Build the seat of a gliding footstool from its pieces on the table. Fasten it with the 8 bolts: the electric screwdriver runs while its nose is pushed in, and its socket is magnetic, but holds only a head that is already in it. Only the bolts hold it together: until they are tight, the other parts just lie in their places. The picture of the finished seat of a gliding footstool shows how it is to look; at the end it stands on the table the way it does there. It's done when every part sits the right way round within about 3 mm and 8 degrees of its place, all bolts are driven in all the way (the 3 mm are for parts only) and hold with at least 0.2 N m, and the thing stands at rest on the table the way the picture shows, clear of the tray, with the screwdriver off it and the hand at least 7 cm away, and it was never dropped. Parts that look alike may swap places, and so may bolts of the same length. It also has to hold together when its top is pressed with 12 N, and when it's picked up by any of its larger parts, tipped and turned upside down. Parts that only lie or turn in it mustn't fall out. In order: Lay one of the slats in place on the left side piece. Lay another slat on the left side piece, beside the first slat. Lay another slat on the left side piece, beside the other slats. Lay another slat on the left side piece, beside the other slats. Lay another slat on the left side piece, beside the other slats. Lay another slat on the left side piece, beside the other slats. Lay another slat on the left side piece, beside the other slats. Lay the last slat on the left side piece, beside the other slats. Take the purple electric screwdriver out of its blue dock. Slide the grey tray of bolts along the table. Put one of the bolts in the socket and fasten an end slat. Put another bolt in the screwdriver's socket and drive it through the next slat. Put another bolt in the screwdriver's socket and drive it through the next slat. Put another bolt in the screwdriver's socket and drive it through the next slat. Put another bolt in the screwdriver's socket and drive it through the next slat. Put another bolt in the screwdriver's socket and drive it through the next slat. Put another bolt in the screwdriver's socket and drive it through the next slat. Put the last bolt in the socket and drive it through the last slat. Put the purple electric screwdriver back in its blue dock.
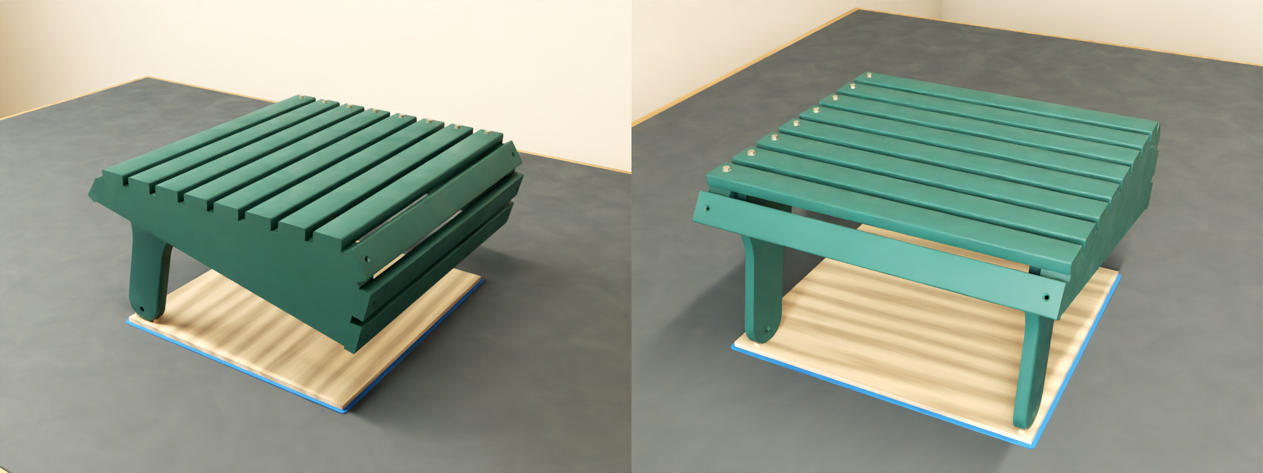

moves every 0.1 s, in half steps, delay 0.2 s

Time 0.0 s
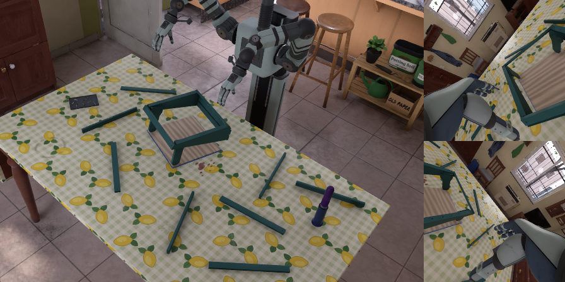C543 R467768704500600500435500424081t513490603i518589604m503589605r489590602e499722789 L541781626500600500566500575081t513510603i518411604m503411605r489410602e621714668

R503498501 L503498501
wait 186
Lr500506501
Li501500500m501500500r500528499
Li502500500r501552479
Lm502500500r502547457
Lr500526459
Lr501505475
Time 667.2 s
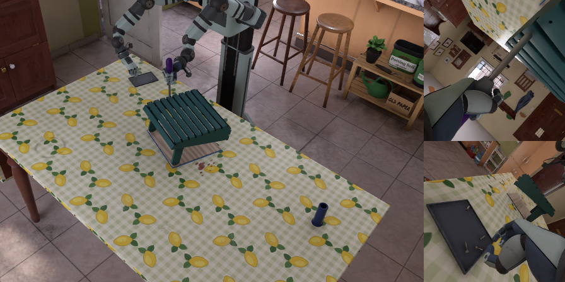C543 R418847752502600502573500432003t515528591i515551592m505536562r492534555e435759803 L478784651515510402599492514000t529448587i517470559m505471559r492474554e529720728

R503524501498494501500
R503522501 L504510503
R503512501 Lm500491491
hold
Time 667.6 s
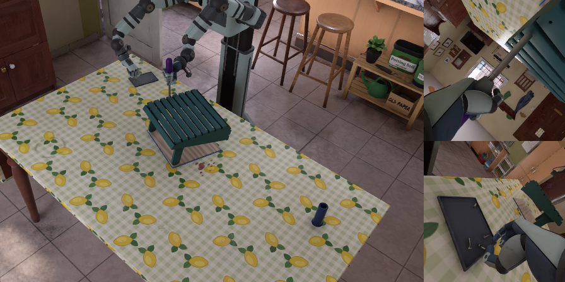C543 R418851752500600500580500440003t515528591i515551592m505536562r492534555e436765803 L478784651515510402599492514000t529448587i517470559m504471558r492474554e529720728

hold
L503510501
Lm501491491
hold
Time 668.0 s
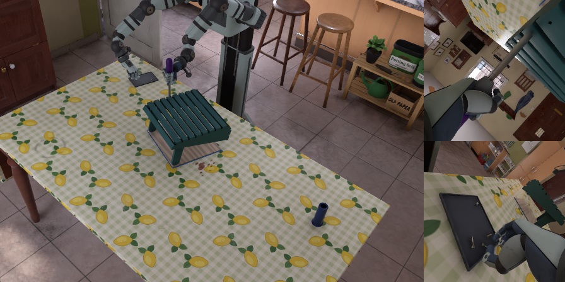C543 R418853752500600500580500440003t515528591i515551592m505536562r492534555e436768803 L478784651515510402599492514000t529448587i516470559m504471558r492474554e529720728

L504510503
hold
hold
hold
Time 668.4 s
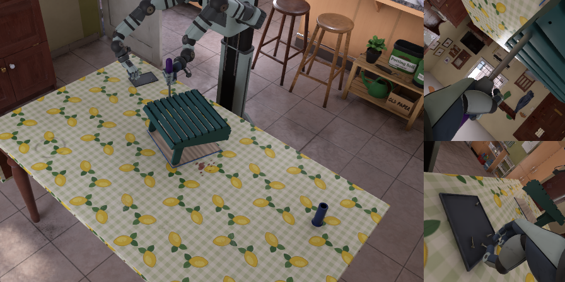C543 R418853752500600500580500440003t515528591i515551592m505536562r492534555e436768803 L478784651515510402599492514000t529448587i516470559m505471558r492474554e529720728

L504510503
hold
hold
hold
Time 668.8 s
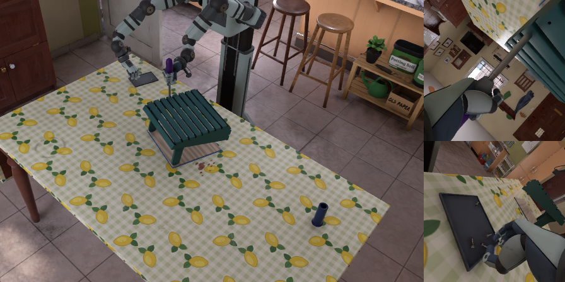C543 R418853752500600500580500440003t515528591i515551592m505536562r492534555e436768803 L478784651515510402599492514000t529448587i516470559m505471558r492474554e529720728

hold
hold
hold
L503512501
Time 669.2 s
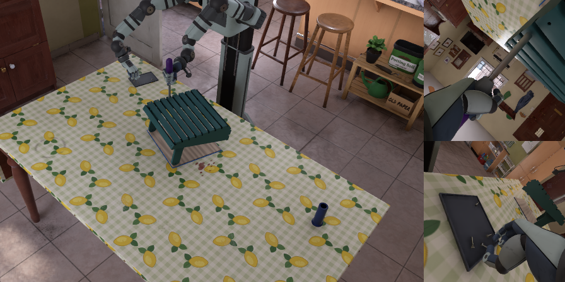C543 R418853752500600500580500440003t515528591i515551592m505536562r492534555e436768803 L478784651515510402599492514000t529448587i517470559m505471558r492474554e529720728

Lm499490492
L504510503
Lr500491489
hold
hold
hold
Lm501491492
hold
hold
hold
Lm500491491
hold
Lr499491489
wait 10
Li501491489
hold
Lr499491488
hold
hold
hold
hold
R503500501
R504506498500504500500t500503499i500497499
R504512498500506500500t501508497i502493497m500500498r500500498
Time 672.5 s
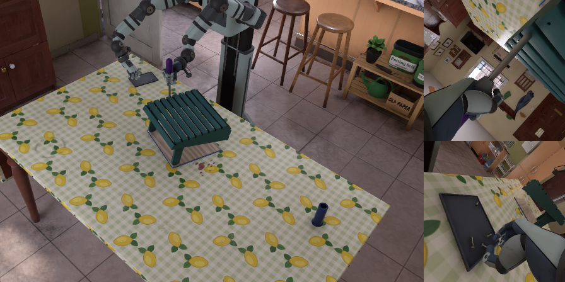C543 R418853752500600500580500440003t515528591i515551592m505536562r492534555e436768803 L478784651515510402599493514000t529448587i516470559m505471558r492474554e529720728

R505514497501506502500t501512494i502489494m500500497 Lr500491488
R504514500501506502500t500498501i500502501m500500501r500500501
R504512500i499505503
R503510501m500500502 Lm499491491
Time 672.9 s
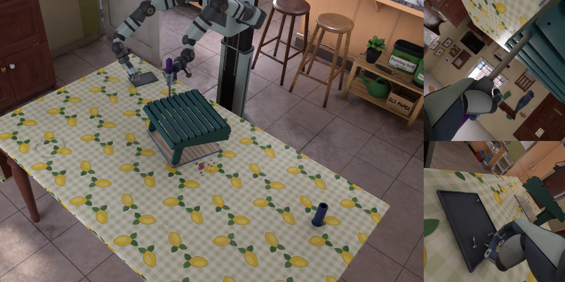C543 R418856751500600500578500437000t515535588i516544588m505536560r492534553e436769803 L478784651515510402599493514000t529448587i516470559m505471558r492474554e529720728

R503506501
R503504501
R504504500
R504504500
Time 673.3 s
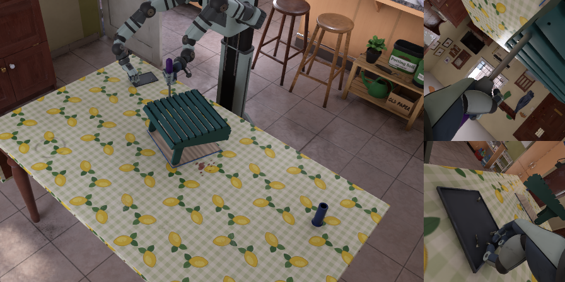C543 R418858751500600500577500437001t515529591i515549592m505536562r492534555e436771803 L478784651515510402599493514000t529448587i516470559m504471558r493474554e529720728

R504506498 Lm500491492
hold
R503502501 Li502492489m501491492
L501512502
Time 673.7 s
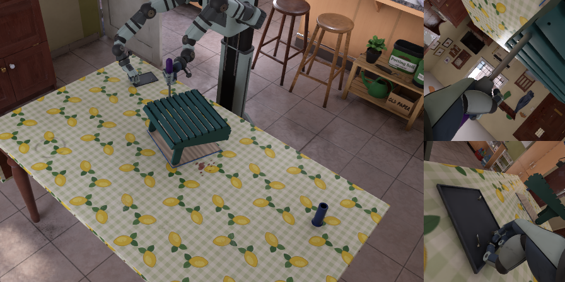C543 R418859751500600500577500437001t515529590i515549591m505536562r492534555e437773804 L478784651515510402599493514000t529448587i516470559m504471558r493474554e529720728

hold
Rt499500500i499501501 Lm500491491
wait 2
Rt500501500i500500501
Rt501504499i501497499m500500499r500500499
Rt501506498i501496498m500500497r500500497 Lr499491488
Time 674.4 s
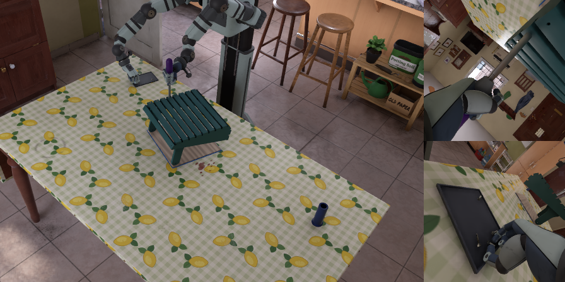C543 R418859751500600500577500437001t514529590i515549591m505536562r492534555e437773804 L478784651515510402599492514000t529448587i517470559m505471558r493474554e529720728

R504504503
Ri500497499m500500497
Rt500500501i500500501m500500497r500500498 Li501492489
R504500500t500502500i500498500r500500498
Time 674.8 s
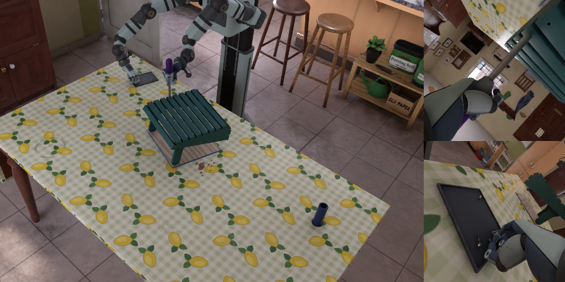C543 R418859751500600500577500436000t515534589i516546590m505536559r492534553e437774804 L478784651515510402599492514000t529448587i517470559m505471558r492474554e529720728

Rt500502499m500500497r500500498
R504502500r500500498
Rm500501498r500501498
hold
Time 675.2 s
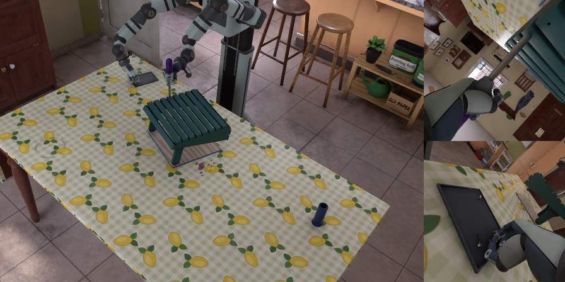C543 R418859751500600500577500437000t515534589i516545590m505536557r492534551e437773804 L478784651515510402599492514000t529448587i517470559m505471558r492474554e529720728

Rm500501500
Rr500501500
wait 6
R503500501 L503508501
R503498501 L503504501
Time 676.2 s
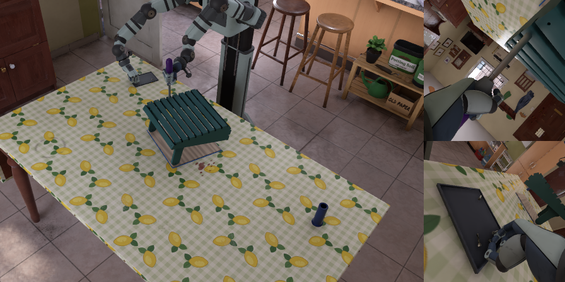C543 R418859751500600500577500437000t515533589i516545590m505537555r492535549e437774804 L478784651515510402599492514000t529448587i517470559m505471558r492474554e529720728

R503494501 L501498502
R503492501 L502494504
R505488502t500503499i500498499 L502490504
R505484502i500497499r500500499 L503486505
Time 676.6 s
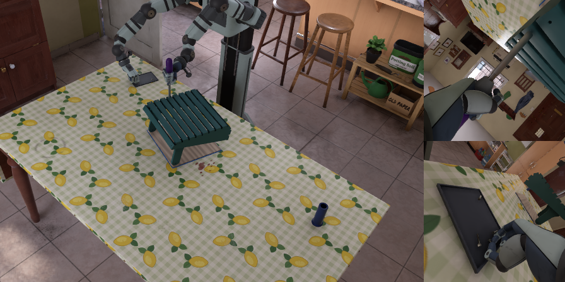C543 R418859751500600500577500437000t515533589i516545590m505537555r492535549e437773804 L478784651515510402599492514000t529448587i517470559m505471558r492474554e529720728

R505480502t500503499m500500499 L503480510
R505478504i501496498m500500498r500501498 L504478516
R505484504t501504499 L505488513
L504494507
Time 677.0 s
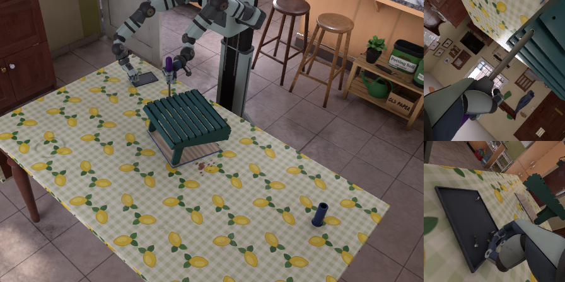C543 R418857751500600501577500436000t515534589i516545591m505537555r492535548e436769803 L477782652515509402599492514000t529448587i517470559m505471558r492474554e530718730

hold
hold
hold
R505496502 Li500492488
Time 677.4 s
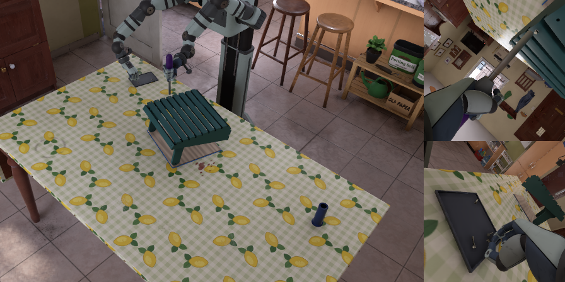C543 R418855751500600500577500437000t515534590i516545591m505537553r492536547e436768803 L478780654515509402599492514000t529448587i517470559m505471558r492474554e530717731

hold
L503498501
Rt500503498
hold
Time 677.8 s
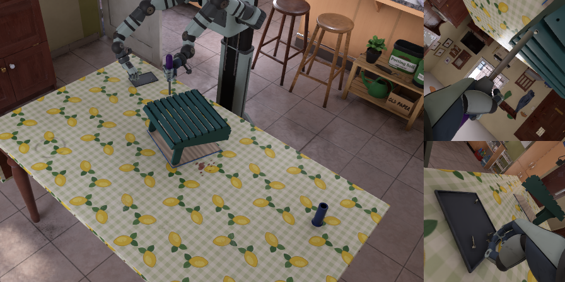C543 R418855751500600500577500436000t515534590i516545591m505537553r492536547e436767803 L478780654515509402599492514000t529448587i516470559m505471558r492474554e530717731

hold
Li501492489
hold
hold
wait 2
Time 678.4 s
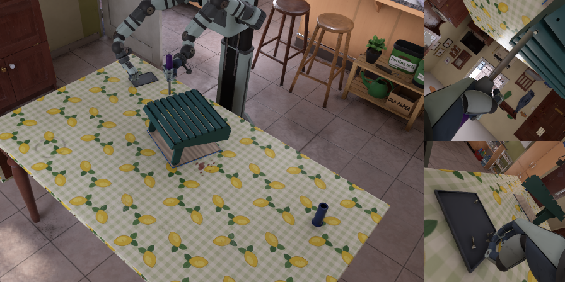C543 R418855751500600500577500437000t515534590i516545591m505537553r492536547e436767803 L478780653515509402599492514000t529448587i517470559m505471558r492474554e530717731

hold
Li502492489
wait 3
Ri500495497
R504494503t501505498i501494496 L504494503
R505484502t502511495i503489493m500500501r500499501 L504484503501500502500
R505472502499504498500t502514492i503486490 L505474504500504504500
R506472503498512496500t502514491m500501500 L504476507496510509500
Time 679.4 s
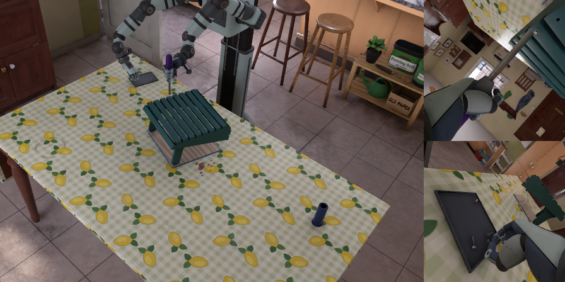C543 R418855751500600500577500437000t515534590i516545591m505537553r492536547e436767803 L478780654515509402599492514000t529448587i517470559m505471558r492474554e530717731

R507478505497520495500t502514491i503485489r500501499 L501482511492516515500m499491491
R507482505497524495500 L498492517493520520500i501492488
R505482504496526493500i503485489 L494498523494524523500
R505482504496528493500 L491508534497526524500
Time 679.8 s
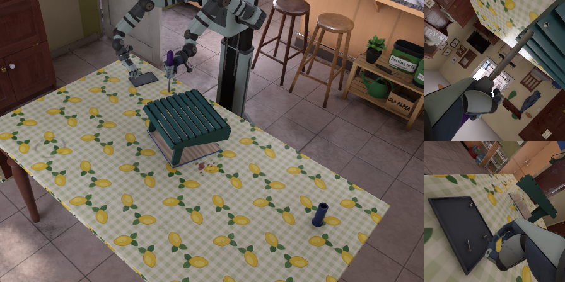C543 R419850751502600499572498431000t515535590i516545591m505538553r492536548e435761803 L477776655508507401600498508000t529448587i517470559m505471558r492474554e532714731

R504482507496530493500 L486520546503526526500
R506482506495528491500 L479536561511522524500
R506482506495528491500 L473550572519518522500
R506482506495528491500 L470560575522514520500m500491492
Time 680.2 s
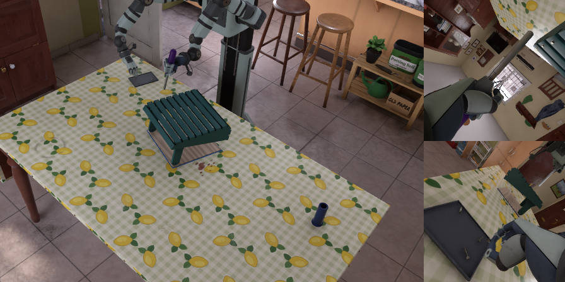C543 R419847752507600496556493418000t515535590i516545591m505538553r492537547e434753805 L474778661489504401598516490000t529448587i517470559m504471558r492474554e532715730

R507482508493528492500i503485488 L471566572525510516500
R507482508493528492500 L474570571527504513500m501491492
R507482508495528491500 L474572571529500512500
R507482508495528491500 L474574566531498511500
